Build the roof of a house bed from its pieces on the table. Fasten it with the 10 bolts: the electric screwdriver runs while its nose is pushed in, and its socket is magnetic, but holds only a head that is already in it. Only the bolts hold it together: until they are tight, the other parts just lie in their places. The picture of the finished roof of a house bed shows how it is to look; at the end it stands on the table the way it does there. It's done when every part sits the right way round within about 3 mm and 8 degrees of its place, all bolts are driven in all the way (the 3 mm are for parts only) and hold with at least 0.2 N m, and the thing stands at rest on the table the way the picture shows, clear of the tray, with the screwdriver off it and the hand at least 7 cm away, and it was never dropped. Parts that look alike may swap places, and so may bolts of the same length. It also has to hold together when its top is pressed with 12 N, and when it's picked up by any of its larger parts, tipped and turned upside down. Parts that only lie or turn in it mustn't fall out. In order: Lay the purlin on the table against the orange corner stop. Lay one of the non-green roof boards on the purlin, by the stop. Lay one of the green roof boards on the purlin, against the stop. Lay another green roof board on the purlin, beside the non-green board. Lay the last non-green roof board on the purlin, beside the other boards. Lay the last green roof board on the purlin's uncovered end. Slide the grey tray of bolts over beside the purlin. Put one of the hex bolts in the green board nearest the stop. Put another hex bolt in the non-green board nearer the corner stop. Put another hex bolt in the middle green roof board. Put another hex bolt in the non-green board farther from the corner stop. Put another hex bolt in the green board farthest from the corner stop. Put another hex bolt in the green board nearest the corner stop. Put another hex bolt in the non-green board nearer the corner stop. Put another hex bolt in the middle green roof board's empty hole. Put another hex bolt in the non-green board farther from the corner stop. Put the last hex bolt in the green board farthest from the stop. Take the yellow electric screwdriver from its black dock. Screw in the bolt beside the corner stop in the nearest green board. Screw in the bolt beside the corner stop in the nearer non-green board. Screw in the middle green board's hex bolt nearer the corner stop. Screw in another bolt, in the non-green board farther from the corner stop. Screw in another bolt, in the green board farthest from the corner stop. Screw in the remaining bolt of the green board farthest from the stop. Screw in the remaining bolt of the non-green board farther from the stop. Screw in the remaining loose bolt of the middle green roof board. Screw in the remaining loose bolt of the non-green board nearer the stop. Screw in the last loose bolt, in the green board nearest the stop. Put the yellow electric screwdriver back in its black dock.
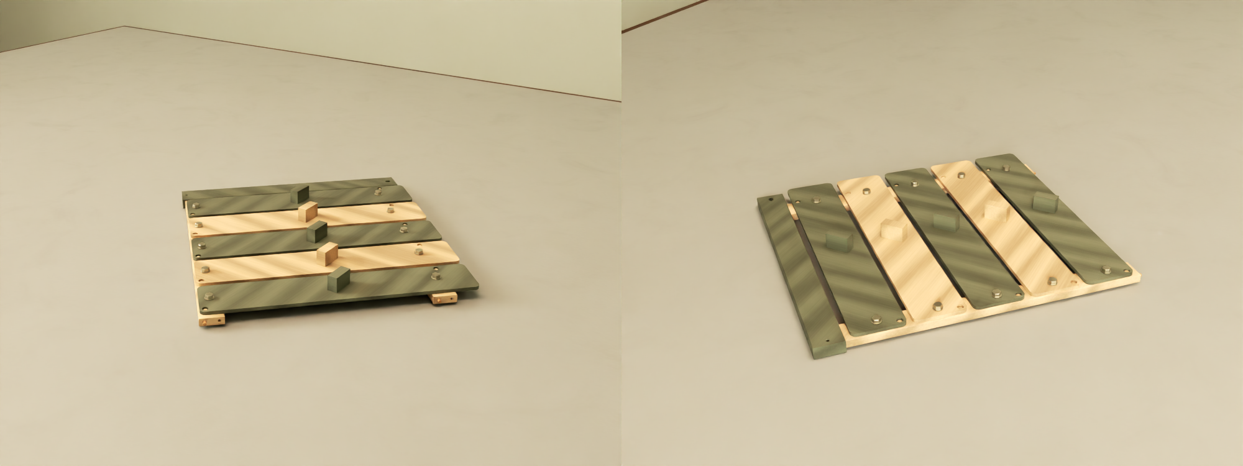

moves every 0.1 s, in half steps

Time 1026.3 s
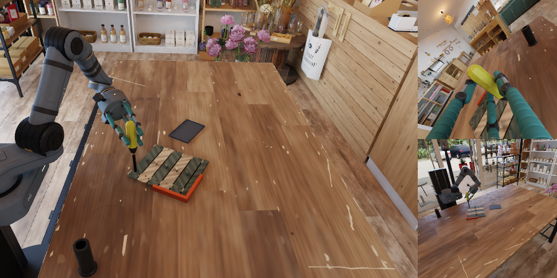C537 R450659457556524421418501443045e397593484

hold
hold
hold
hold
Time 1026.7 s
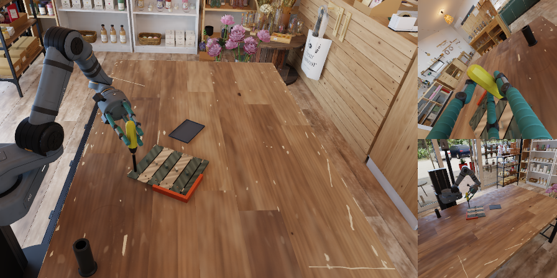C537 R450659457556524421418501443045e397593484

hold
hold
hold
hold
